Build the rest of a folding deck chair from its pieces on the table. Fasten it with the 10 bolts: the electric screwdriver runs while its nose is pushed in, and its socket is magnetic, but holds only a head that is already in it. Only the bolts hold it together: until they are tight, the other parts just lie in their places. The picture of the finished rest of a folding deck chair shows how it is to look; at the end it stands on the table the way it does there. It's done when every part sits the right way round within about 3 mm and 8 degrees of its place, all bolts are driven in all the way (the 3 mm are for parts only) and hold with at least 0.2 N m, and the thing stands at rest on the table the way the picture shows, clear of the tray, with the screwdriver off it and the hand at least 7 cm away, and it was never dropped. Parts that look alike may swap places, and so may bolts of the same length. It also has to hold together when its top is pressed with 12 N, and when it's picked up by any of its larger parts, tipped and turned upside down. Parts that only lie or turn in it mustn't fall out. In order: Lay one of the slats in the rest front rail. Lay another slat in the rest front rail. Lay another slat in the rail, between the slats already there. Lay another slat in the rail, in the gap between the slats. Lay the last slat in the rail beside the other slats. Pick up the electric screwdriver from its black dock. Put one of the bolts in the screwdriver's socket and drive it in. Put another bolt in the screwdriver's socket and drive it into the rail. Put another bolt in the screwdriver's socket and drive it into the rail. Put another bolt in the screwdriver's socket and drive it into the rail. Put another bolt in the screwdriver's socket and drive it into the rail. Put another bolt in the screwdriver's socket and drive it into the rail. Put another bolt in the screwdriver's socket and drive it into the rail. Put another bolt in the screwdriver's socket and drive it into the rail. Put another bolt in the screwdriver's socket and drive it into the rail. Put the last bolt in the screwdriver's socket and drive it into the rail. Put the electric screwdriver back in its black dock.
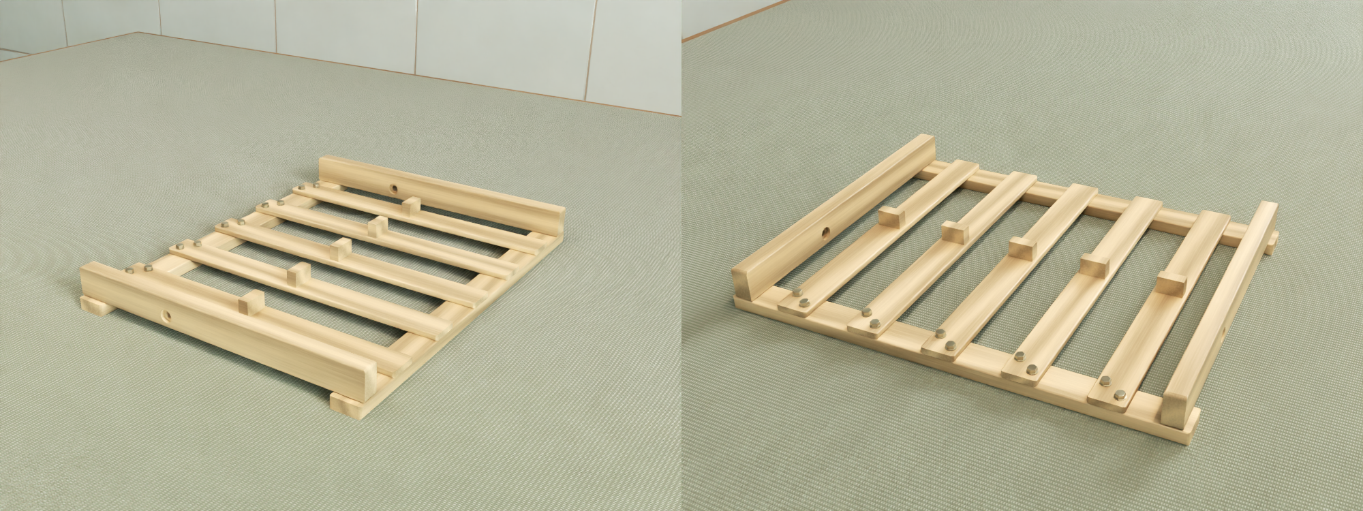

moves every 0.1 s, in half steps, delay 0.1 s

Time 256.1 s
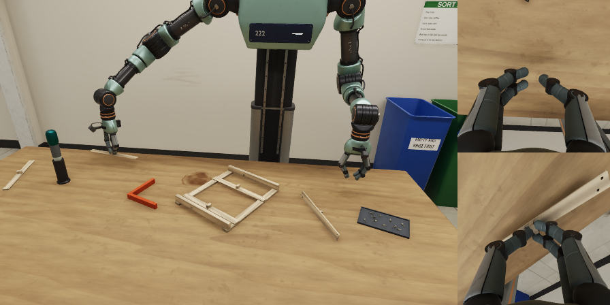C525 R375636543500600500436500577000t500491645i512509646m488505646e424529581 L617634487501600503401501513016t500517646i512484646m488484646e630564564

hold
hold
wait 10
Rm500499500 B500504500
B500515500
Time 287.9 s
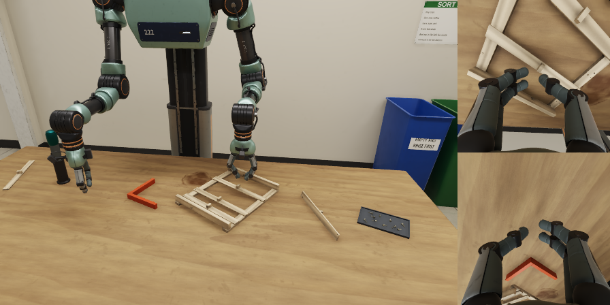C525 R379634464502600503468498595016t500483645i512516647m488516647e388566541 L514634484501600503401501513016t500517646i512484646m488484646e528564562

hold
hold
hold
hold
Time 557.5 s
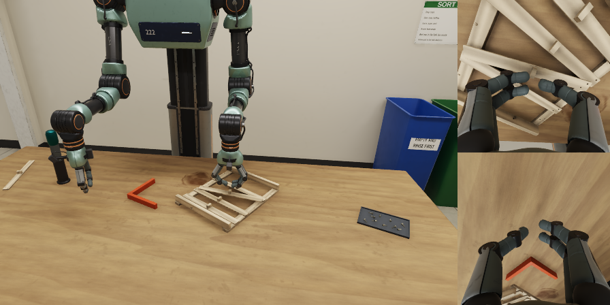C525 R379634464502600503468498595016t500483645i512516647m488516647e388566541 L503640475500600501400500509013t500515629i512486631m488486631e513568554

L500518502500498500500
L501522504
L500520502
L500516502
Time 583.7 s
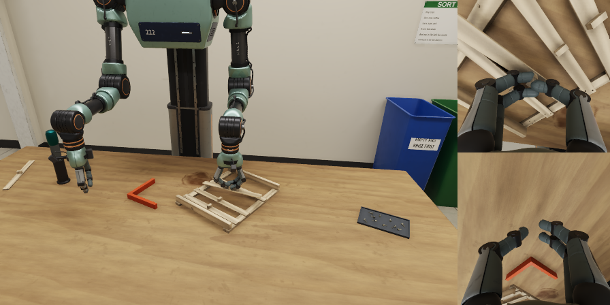C525 R379634464502600503468498595016t500483645i512516647m488516647e388566541 L503642475499600501401499490000t500504628i512494632m488501627e513568553

hold
L498498500502504502500t500494495
L498500500507508503500
L498502498511514506500
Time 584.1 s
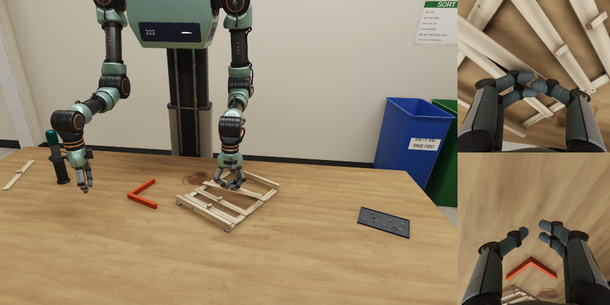C525 R379634464502600503468498595016t500483645i512516647m488516647e388566541 L503642475499600502400499491000t500504628i512494632m488501628e513568553

L498504498511516508500
L498508498511512506500
L498512500507508503500
L498510502
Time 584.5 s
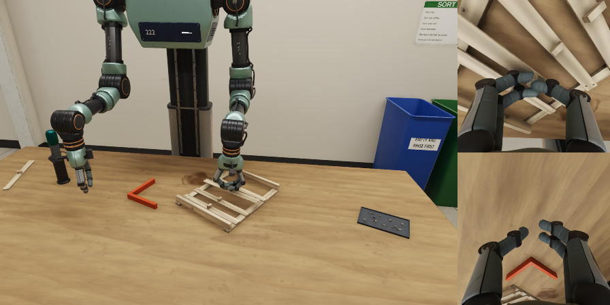C525 R379634464502600503468498595016t500483645i512516647m488516647e388566541 L502643475495599510400495500000t500504628i512494632m488501628e514568548

L498506502
hold
hold
hold
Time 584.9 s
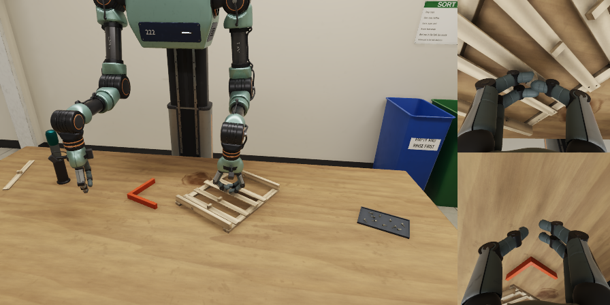C525 R379634464502600503468498595016t500483645i512516647m488516647e388566541 L502645475495599511400495502000t500504628i512494632m488501628e513568547

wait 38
L500500502
L500502502498498502500
L500502500
L500504502
hold
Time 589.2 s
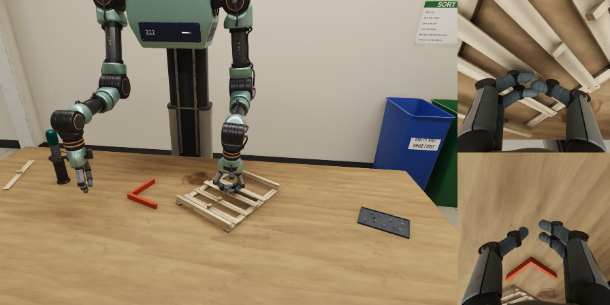C525 R379634464502600503468498595016t500483645i512516647m488516647e388566541 L502645475494599510400494501000t500504628i512494632m488501628e514568547

L500502502
L500502500
hold
hold
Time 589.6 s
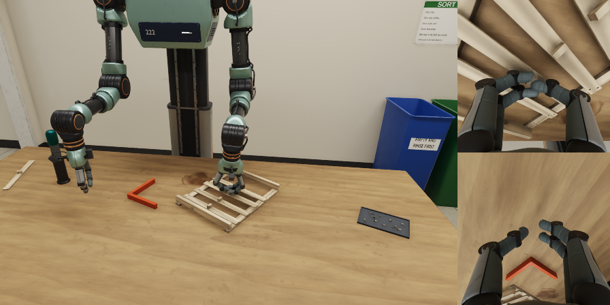C525 R379634464502600503468498595016t500483645i512516647m488516647e388566541 L502646475494599510400494501000t500504628i512494632m488501628e514568547

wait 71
Lt500494494
hold
hold
L500500502
hold
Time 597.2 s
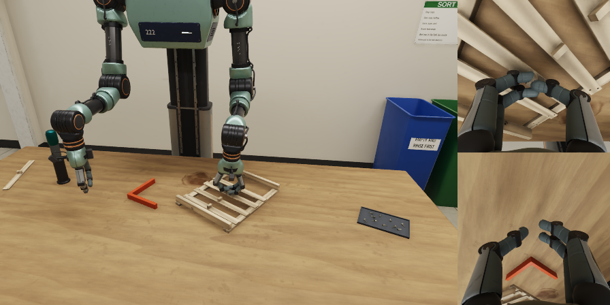C525 R379634464502600503468498595016t500483645i512516647m488516647e388566541 L502646475494599510400494501000t500504628i512494632m488501627e514568547

L500502502
hold
hold
L498500502
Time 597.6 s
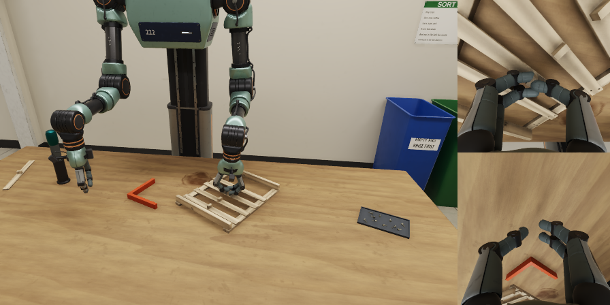C525 R379634464502600503468498595016t500483645i512516647m488516647e388566541 L502647475494599510400494501000t500504628i512494632m488501627e514568547

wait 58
Li500506498
hold
hold
hold
hold
hold
hold
hold
hold
hold
hold
hold
hold
hold
hold
hold
hold
Lt500494495
Lt500497498i500503499
Lt500501500i500500501
Lt500502500i500498500m500498500
Lt500503500i500497500m500497500
L500500502t500504500i500496500m500495500
Lt500508501i500493499m500489501
Li500493499m500489502
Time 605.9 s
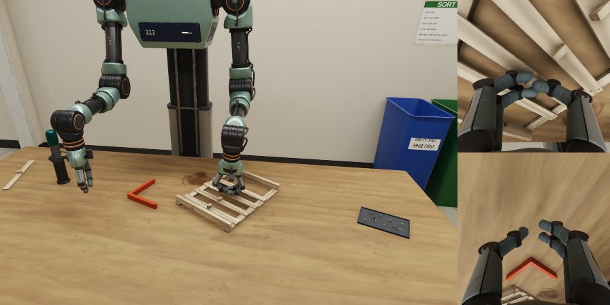C525 R379634464502600503468498595016t500483645i512516647m488516647e388566541 L502647475494599510400494501000t500507628i512492632m488499627e514568547

Li500493499m500488504
Lt500502501i500498500
Lm500496502
Lt500503501i500500501m500498501
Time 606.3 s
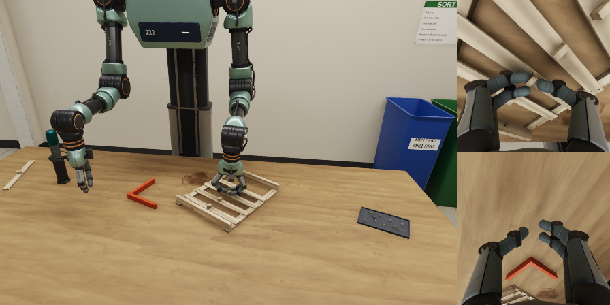C525 R379634464502600503468498595016t500483645i512516647m488516647e388566541 L502647475494599510400494501011t500514629i512485630m488487630e514568547

Lt500501500i500501500
L500496502t500503500i500498500m500498500
Lt500502500
Li500499500
hold
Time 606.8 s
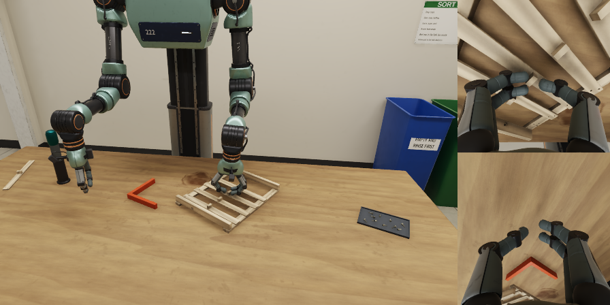C525 R379634464502600503468498595016t500483645i512516647m488516647e388566541 L502647475494599510400494501014t500516629i512485631m488485631e514568547

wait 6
L498496500
L498492500
L498486502
L501480504
L500470502
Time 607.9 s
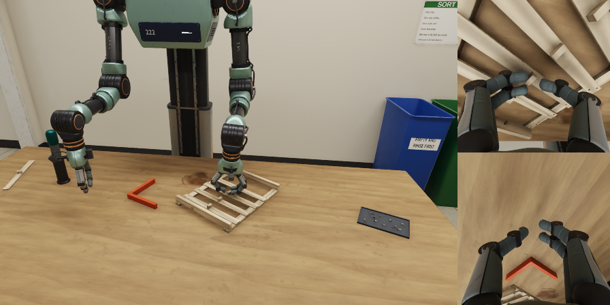C525 R379634464502600503468498595016t500483645i512516647m488516647e388566541 L502646475494599510400494501016t500517630i512484631m488484630e514568547

L500464500
L500462502
L500470502
L500478502
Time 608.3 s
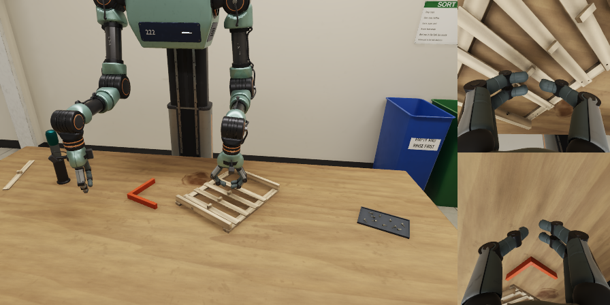C525 R379634464502600503468498595016t500483645i512516647m488516647e388566541 L502640475494599510400494501016t500517630i512484631m488484630e514568548

hold
hold
hold
hold
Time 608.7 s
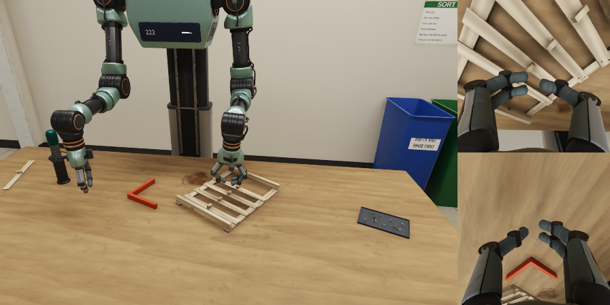C525 R379634464502600503468498595016t500483645i512516647m488516647e388566541 L502637475494599510400494501016t500517630i512484631m488484630e515568549

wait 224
R498496502500498500500
R491488506500490500500
R480476511500478500500
R467462522498464498500
R454446528498450498500
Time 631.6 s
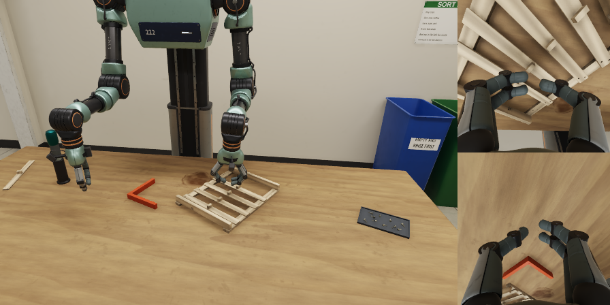C525 R377631465502600503461498592016t500483645i512516647m488516647e387566542 L502637475494599510400494501016t500517630i512484631m488484630e515568549

R443434534498436498500
R439426534498430498500
R433422537500424498500
R433424537500424498500
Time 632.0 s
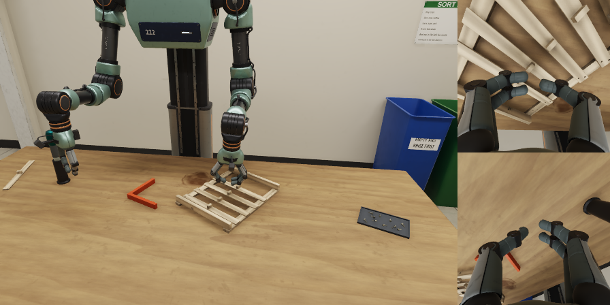C525 R367619471501600502427500568016t500483645i512516647m488516647e376566549 L502637475494599510400494501016t500517630i512484631m488484630e515568549

R433426535500426498500
R433426537498426500500
R433426537498426500500
R433428539500424498500 L500498502
